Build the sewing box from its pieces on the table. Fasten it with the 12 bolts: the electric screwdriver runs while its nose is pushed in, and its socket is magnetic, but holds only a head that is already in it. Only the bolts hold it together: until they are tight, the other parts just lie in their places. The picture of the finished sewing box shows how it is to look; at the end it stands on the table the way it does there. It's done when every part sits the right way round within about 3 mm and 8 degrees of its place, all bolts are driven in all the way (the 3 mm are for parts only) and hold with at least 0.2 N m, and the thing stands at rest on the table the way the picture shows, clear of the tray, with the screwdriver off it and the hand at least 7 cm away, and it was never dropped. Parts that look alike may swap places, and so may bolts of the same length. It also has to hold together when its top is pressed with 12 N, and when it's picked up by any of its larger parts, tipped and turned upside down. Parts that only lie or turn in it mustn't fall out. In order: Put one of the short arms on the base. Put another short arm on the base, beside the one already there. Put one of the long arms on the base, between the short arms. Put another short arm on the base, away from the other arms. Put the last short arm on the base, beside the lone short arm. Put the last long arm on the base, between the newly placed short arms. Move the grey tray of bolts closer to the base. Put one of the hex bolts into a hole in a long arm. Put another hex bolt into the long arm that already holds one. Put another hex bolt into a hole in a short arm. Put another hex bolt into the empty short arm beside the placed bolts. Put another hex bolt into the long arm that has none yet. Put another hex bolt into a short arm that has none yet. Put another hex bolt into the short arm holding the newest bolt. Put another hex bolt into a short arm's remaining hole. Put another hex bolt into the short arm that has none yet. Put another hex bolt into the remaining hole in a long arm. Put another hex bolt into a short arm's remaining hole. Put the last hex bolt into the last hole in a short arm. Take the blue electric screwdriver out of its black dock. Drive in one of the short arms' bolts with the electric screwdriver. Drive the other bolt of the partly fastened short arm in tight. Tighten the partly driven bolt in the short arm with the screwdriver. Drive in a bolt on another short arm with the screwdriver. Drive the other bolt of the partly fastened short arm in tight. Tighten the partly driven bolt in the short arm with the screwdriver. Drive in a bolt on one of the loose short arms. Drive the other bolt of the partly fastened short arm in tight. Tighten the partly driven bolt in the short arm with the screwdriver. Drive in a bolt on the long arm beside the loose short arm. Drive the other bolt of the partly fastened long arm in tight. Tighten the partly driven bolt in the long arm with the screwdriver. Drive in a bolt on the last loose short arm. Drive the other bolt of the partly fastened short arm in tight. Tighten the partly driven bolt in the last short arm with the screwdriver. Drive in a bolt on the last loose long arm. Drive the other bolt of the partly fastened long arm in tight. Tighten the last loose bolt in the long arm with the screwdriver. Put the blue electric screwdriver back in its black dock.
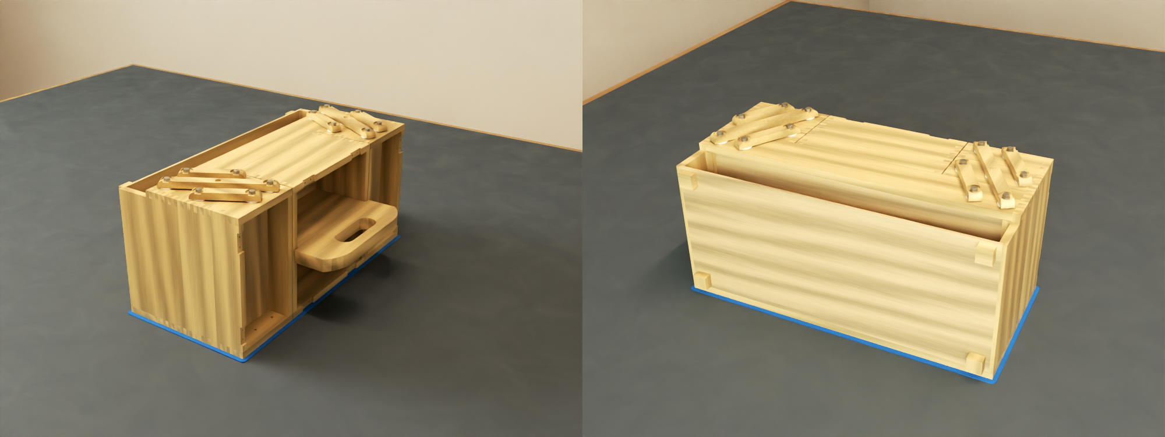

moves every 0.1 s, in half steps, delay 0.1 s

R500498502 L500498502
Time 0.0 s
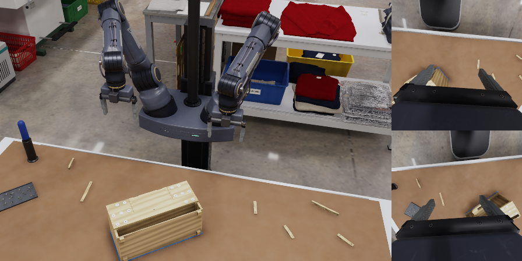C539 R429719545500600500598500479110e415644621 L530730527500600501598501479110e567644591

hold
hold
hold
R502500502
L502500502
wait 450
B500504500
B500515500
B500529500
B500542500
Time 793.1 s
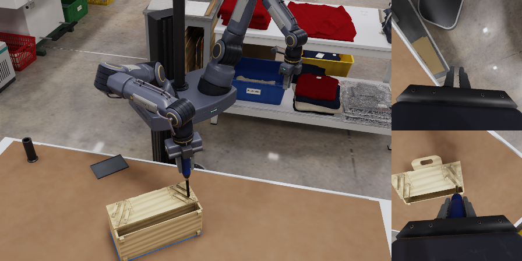C539 R494721475511599503594489532030e427664524 L602722607499600500567501574011e563622661

R497506508503500482500
R499510506502500490500
R499510504501500496500
R499506504
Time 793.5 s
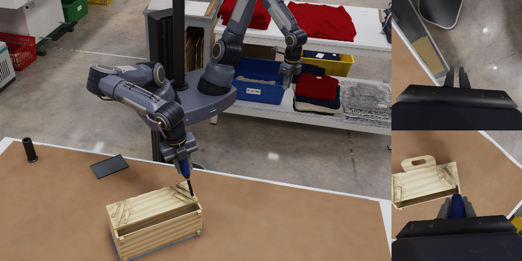C539 R494724476520598504593480532030e422667524 L602722607499600500567501574011e563622661

R498502502
hold
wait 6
R502500502
R504502503
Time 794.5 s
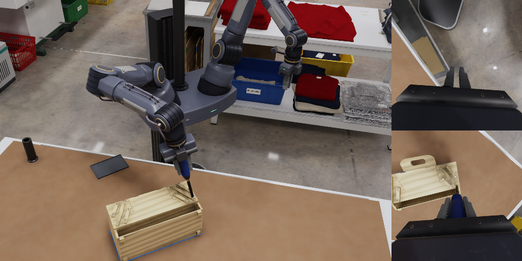C539 R493724476520598504593480532030e422667524 L602722607499600500567501574011e563622661

R503502505
R501500504
hold
R502498502500500502500
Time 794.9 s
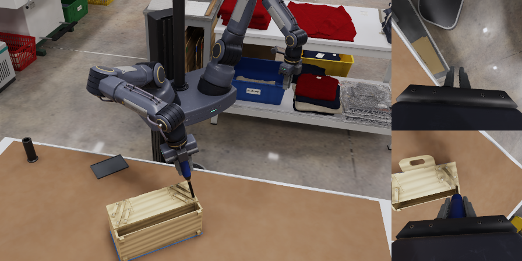C539 R494725476520598504593480532030e422667524 L602722607499600500567501574011e563622661

R506496503499500508500
R512496502498500512500
R515496505497500514500
R517498505497500516500
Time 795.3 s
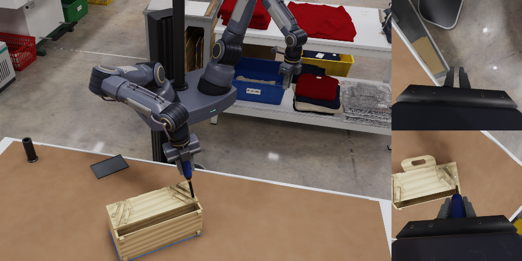C539 R496725476514599503594486532030e427666523 L602722607499600500567501574011e563622661

R515498505497500516500
R513498504497500514500
R511498504498500512500
R508500503496494509500
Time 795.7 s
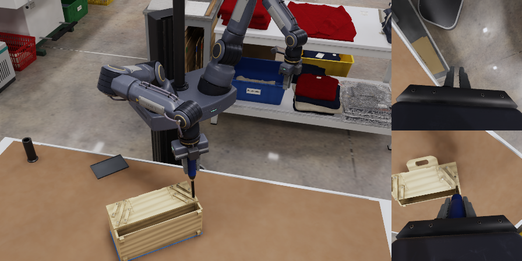C539 R500725477503600501594496533030e434664521 L602722607499600500567501574011e563622661

R504500503497458506500e510512492
R500500502498418502500
R498500500500400500500
R498500502500408502500e499516492
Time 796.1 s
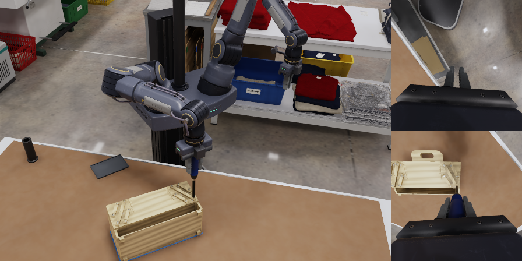C539 R501725477501600500574499567030e435667520 L602722607499600500567501574011e563621661

R498498502500482502500
R500496502500558500500
R500496502500596500500e505488507
R499496504500606500500
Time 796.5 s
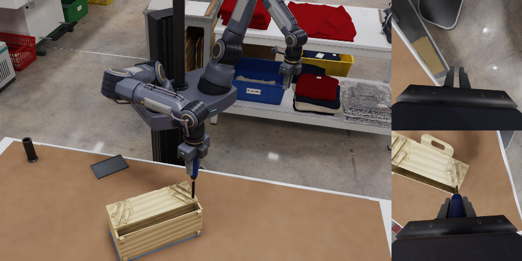C539 R500725477500600501576500565030e435666520 L602722607499600500567501574011e563621661

R500496502500606500500
R500496502500602500500e507486505
R500498502500602500500
R500498502500590500500
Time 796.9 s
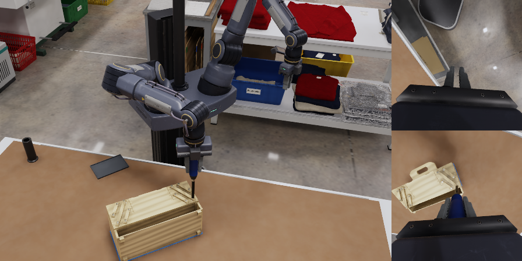C539 R500725477500600501600500494030e436662522 L602722607499600500567501574011e563622661

R500496502500520500500e502500500
R499498504500442500500
R498500502500404500500
R500498502500404500500e496518491
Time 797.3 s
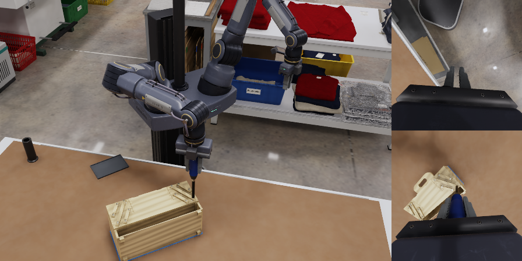C539 R500725477500600501600500496030e436663522 L602722607499600500567501574011e563622661

R500498502500438500500
R500498502500476500500
hold
hold
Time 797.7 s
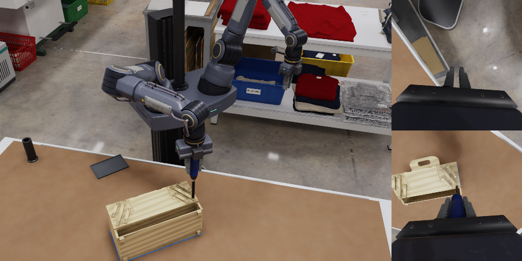C539 R501725477499600501594500533030e436665521 L602722607499600500567501574011e563621661

hold
hold
hold
hold
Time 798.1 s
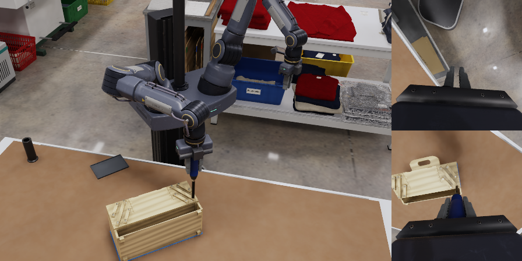C539 R501725477499600501595500532030e436665521 L602722607499600500567501574011e563621661

hold
hold
R498500502
hold
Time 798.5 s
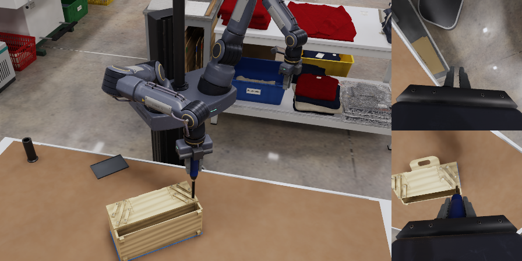C539 R501725477499600501595500532030e436665521 L602722607499600500567501574011e563621661

R498500500
R498500500
hold
hold
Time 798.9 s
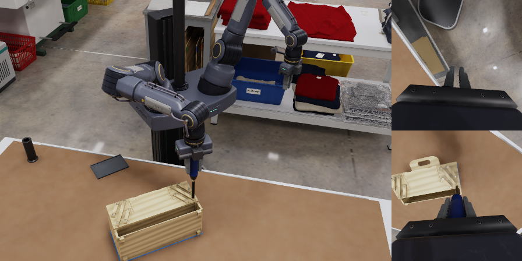C539 R500725477500600501595500532030e436665521 L602722607499600500567501574011e563621661

hold
hold
hold
R500502502
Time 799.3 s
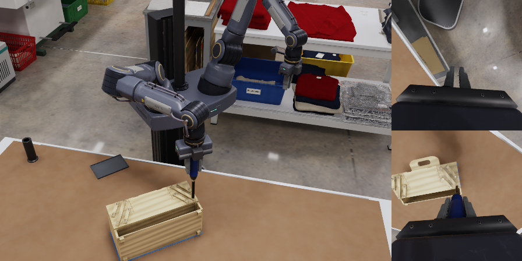C539 R500725477500600501595500532030e436665521 L602722607499600500567501574011e563621661

R499506504
R499508504
R500508502
R498508502
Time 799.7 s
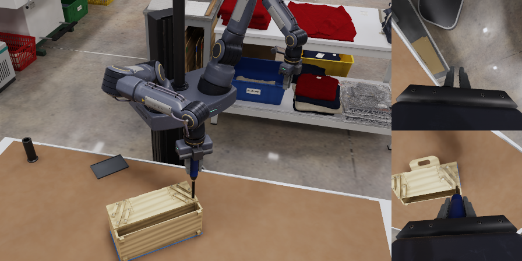C539 R500726477500600500595500532030e436665521 L602722607499600500567501574011e563621661

hold
hold
hold
hold
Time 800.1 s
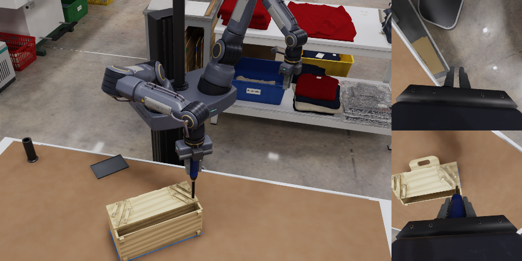C539 R500726477500600500595500532030e436665521 L602722607499600500567501574011e563621661

hold
R500506502
hold
hold
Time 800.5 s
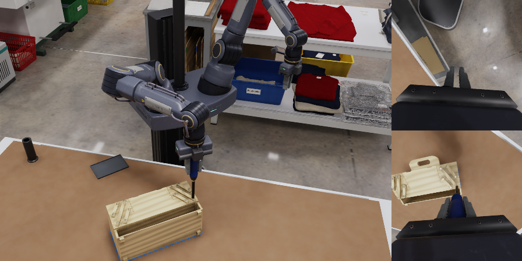C539 R500726477499600500595500533030e436665521 L602722607499600500567501574011e563621661

hold
R498506502
hold
hold
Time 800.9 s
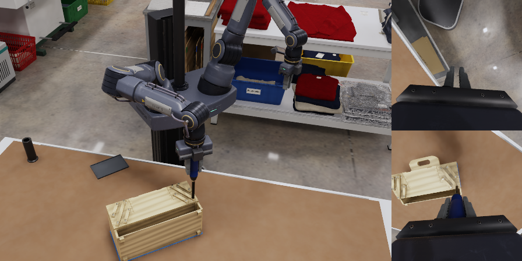C539 R500726477500600501595500532030e436665521 L602722607499600500567501574011e563621661

hold
hold
R498506502
hold
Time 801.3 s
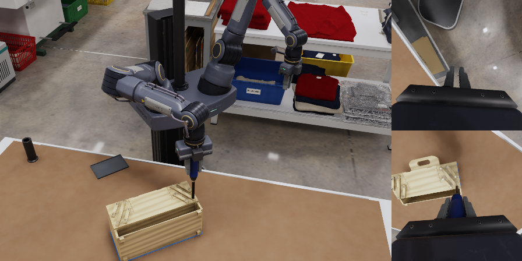C539 R500726477500600501595500533030e436665521 L602722607499600500567501574011e563621661

hold
hold
R498506502
hold
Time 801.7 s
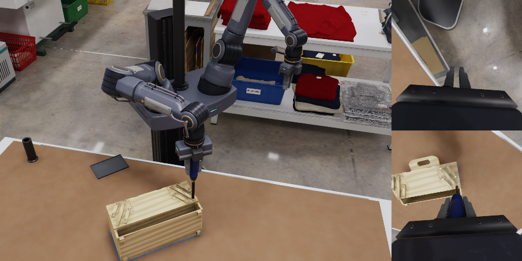C539 R500726477500600501595500533030e436665521 L602722607499600500567501574011e563621661

R500506502
hold
hold
R498500502
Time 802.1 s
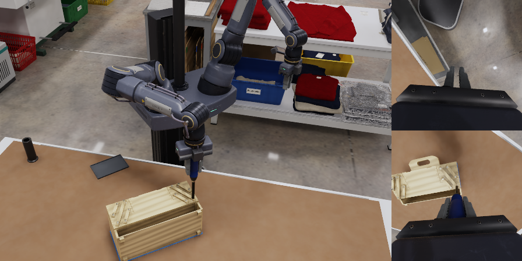C539 R500726477500600500595500533030e436665520 L602722607499600500567501574011e563621661

R498494502
R498494502
hold
hold
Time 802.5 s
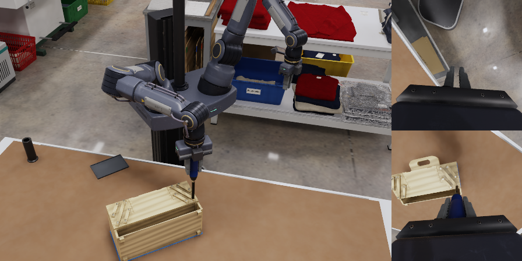C539 R500726477500600501595500532030e436665521 L602722607499600500567501574011e563621661

hold
hold
hold
hold
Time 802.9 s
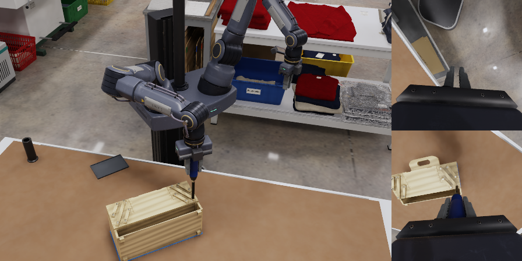C539 R500726477500600501595500532030e436665521 L602722607499600500567501574011e563621661

hold
hold
hold
hold
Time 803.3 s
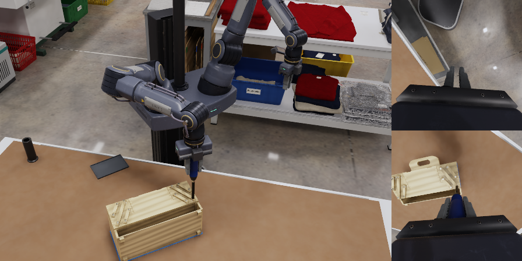C539 R500726477500600501595500532030e436665521 L602722607499600500567501574011e563621661

hold
hold
hold
R497494504
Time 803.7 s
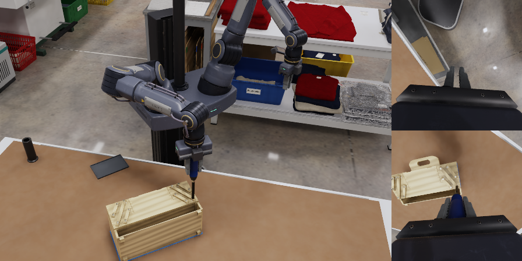C539 R500726477500600501595500532030e436665521 L602722607499600500567501574011e563621661

R497490504
R497480506
R492472509498500502500
R483476517494500499500
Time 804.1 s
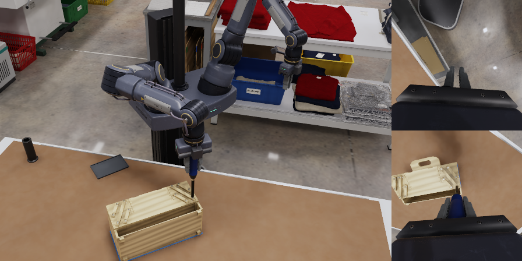C539 R500723478499600500595501532030e435663522 L602722607499600500567501574011e563621661

R468486531490500498500e455478526
R460494541488500498500
R453496546488500498500
R453496548488500498500
